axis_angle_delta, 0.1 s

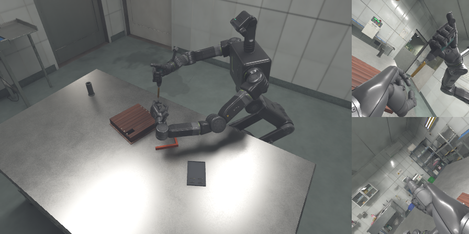R 599 206 358, 2 100 0, 99 -2 13, 0, tips 65 95 80, 22 44 70, 5 43 70, -11 40 70, -29 46 72. L 586 178 160, -53 -84 -12, -81 54 -23, 4, tips 17 -33 107, 18 -61 108, 6 -43 72, -10 -40 64, -21 -40 58. Base. Camera 639 1269 1059, -9 -73 -68, -99 11 1

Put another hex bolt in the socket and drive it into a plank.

right position: 2.0 0.2 -2.0; rotation: 0.03 0.52 -0.85 2.9; thumb: -0.1 0.1 0.0; index: 0.0 0.1 -0.3; middle: 0.0 0.1 -0.4; ring: 0.0 0.1 -0.3; little: 0.0 0.0 -0.1
left position: -1.4 4.7 -0.9; rotation: 0.81 -0.58 -0.11 9.1; gripper: 0.6; thumb: 0.0 0.1 -0.1; index: 0.0 -0.1 0.0; middle: 0.0 0.0 0.2; ring: 0.0 0.0 0.2; little: 0.0 0.1 0.2
base: 0.0 0.0 0.0
